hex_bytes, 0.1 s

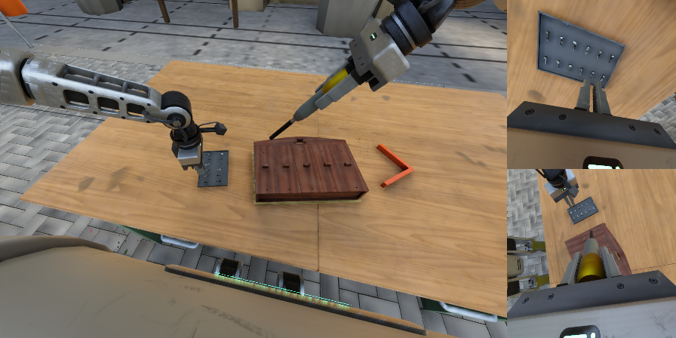R 140 194 318, -56 82 12, 20 0 98, 34. L -163 427 302, -1 100 -1, 15 -1 -99, 7. Base. Head 11 55. Camera 1235, 0 82 58, 100 0 0

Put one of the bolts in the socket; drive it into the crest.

800800800800800800C6B806804823800800800EBB800800800800800
